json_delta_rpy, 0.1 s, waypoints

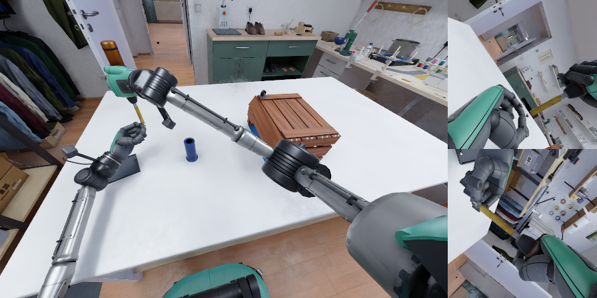R 683 135 1037, 99 0 -12, -2 99 -15, 0, tips 34 64 102, 20 39 66, 5 37 66, -9 34 62, -22 32 59. L 622 132 896, 26 -94 22, -97 -26 2, 0, tips 17 -40 106, 19 -52 108, 7 -45 64, -10 -42 57, -22 -42 52. Base. Head -14 37. Camera 163 -20 1243, 65 -19 -74, -23 -97 4

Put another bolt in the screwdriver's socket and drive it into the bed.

{"right": {"position": {"x": -0.5, "y": 0.0, "z": 0.7}, "rotation": {"roll": -0.3, "pitch": 0.9, "yaw": 0.0}, "thumb": {"thumb_x": -0.3, "thumb_y": 0.4, "thumb_z": 0.0}, "index": {"index_x": 1.0, "index_y": 7.1, "index_z": -9.0}, "middle": {"middle_x": 0.0, "middle_y": 10.0, "middle_z": -5.9}, "ring": {"ring_x": -1.2, "ring_y": 10.0, "ring_z": -7.9}, "little": {"little_x": -1.0, "little_y": 8.0, "little_z": -11.9}}, "left": {"position": {"x": -0.9, "y": -0.7, "z": 2.3}, "rotation": {"roll": -1.1, "pitch": 0.2, "yaw": 0.0}, "thumb": {"thumb_x": 1.0, "thumb_y": -5.0, "thumb_z": -2.0}, "index": {"index_x": 1.0, "index_y": 5.9, "index_z": -3.0}, "middle": {"middle_x": 0.0, "middle_y": 0.0, "middle_z": -1.3}, "ring": {"ring_x": -0.1, "ring_y": -0.5, "ring_z": -0.5}, "little": {"little_x": 0.2, "little_y": -0.4, "little_z": -0.5}}, "base": {"forward": 0.0, "left": 0.1, "turn_left": 0.0}}
